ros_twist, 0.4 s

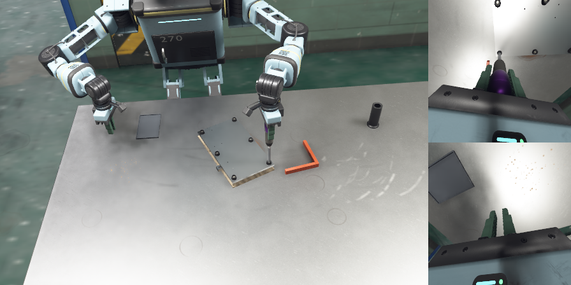R 476 -295 121, 0 0 -100, 98 -19 0, 14. L 631 305 194, 0 -1 -100, -99 -16 0, 34. Base. Camera 1749 168 1287, -70 -4 -71, 2 100 -8

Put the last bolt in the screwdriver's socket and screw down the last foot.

right_twist: {linear: {x: 0.000, y: 0.000, z: 0.000}, angular: {x: 0.00, y: 0.00, z: 0.00}}
right_gripper: {position: 0.014}
left_twist: {linear: {x: -0.004, y: -0.009, z: 0.000}, angular: {x: 0.00, y: 0.00, z: 0.00}}
left_gripper: {position: 0.000}
cmd_vel: {linear: {x: 0.000, y: 0.000}, angular: {z: 0.000}}
